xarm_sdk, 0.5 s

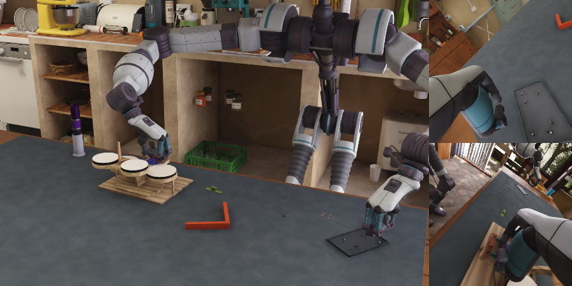R 628 -439 834, 0 0 -100, 5 100 0, 3, tips 24 42 133, 27 75 135, 9 55 83. L 781 362 830, 0 0 -100, -91 42 0, 0, tips 24 -44 134, 27 -72 136, 9 -54 93. Base. Camera 2017 472 1547, -84 -41 -37, -44 90 0
right.set_servo_cartesian([628.3, -438.5, 833.7, 179.8, -0.1, 177.3])
right.set_gripper_position(19)
right.move_thumb(24.1, 41.8, 132.8)
right.move_index(26.6, 75.0, 134.9)
right.move_middle(8.6, 54.8, 83.0)
left.set_servo_cartesian([780.9, 361.7, 830.0, -180.0, -0.1, -115.1])
left.set_gripper_position(0)
left.move_thumb(24.5, -44.2, 133.8)
left.move_index(26.9, -72.2, 135.7)
left.move_middle(8.6, -54.3, 92.6)
base.move(0.0, 0.0, 0.0)

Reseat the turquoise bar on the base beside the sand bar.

right.set_servo_cartesian([631.0, -439.1, 859.1, 179.8, 0.0, 174.8])
right.set_gripper_position(3)
right.move_thumb(24.1, 43.3, 132.3)
right.move_index(26.6, 73.6, 134.3)
right.move_middle(8.6, 54.8, 82.8)
left.set_servo_cartesian([780.8, 362.1, 830.2, -179.9, -0.1, -115.1])
left.move_thumb(24.4, -44.3, 133.8)
left.move_middle(8.5, -54.4, 92.6)
base.move(-0.1, 0.0, 0.0)
